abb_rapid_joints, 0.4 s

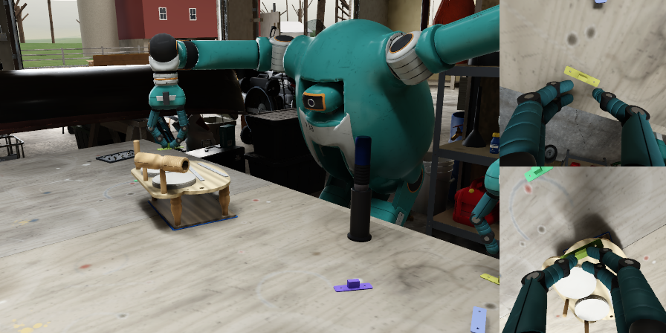R joints 104 52 -67 86 -89 95 89, 562 -133 143, 0 0 -100, -85 53 0, 8, tips 0 -16 145, 12 13 147, -12 5 145. L joints 73 112 -81 88 -67 61 -83, 375 624 60, 0 0 -100, 30 -95 0, 28, tips 0 23 145, 12 -22 147, -12 -22 147. Torso joints 404. Base. Camera 1090 890 383, -59 -77 -26, -79 61 -3
T_ROB_R: MoveAbsJ [104.5,52.1,-66.6,86.1,-89.4,94.7,88.7], vmax, fine, tool0;
T_ROB_R: g_MoveTo 8.0;
T_ROB_R: Set_thumb [0.0,-15.7,144.7];
T_ROB_R: Set_index [11.5,13.4,146.7];
T_ROB_R: Set_middle [-11.5,5.4,145.1];
T_ROB_L: MoveAbsJ [73.2,112.3,-81.2,87.6,-66.7,61.2,-83.4], vmax, fine, tool0;
T_ROB_L: g_MoveTo 27.7;
T_ROB_L: Set_thumb [0.0,23.2,145.3];
T_ROB_L: Set_index [11.5,-21.7,146.6];
T_ROB_L: Set_middle [-11.5,-21.7,146.6];
Set_torso [404.5];
Set_base [0.0,0.0,0.0];

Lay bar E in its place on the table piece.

T_ROB_R: MoveAbsJ [109.1,37.9,-68.2,77.8,-91.0,95.3,95.7], vmax, fine, tool0;
T_ROB_R: g_MoveTo 0.0;
T_ROB_R: Set_thumb [0.0,-12.3,143.5];
T_ROB_R: Set_index [11.5,9.4,144.9];
T_ROB_R: Set_middle [-11.5,5.2,145.0];
T_ROB_L: MoveAbsJ [73.2,112.3,-81.2,87.6,-66.6,61.2,-83.5], vmax, fine, tool0;
T_ROB_L: g_MoveTo 28.3;
T_ROB_L: Set_thumb [0.0,23.5,145.1];
T_ROB_L: Set_index [11.5,-21.9,146.1];
T_ROB_L: Set_middle [-11.5,-21.9,146.1];
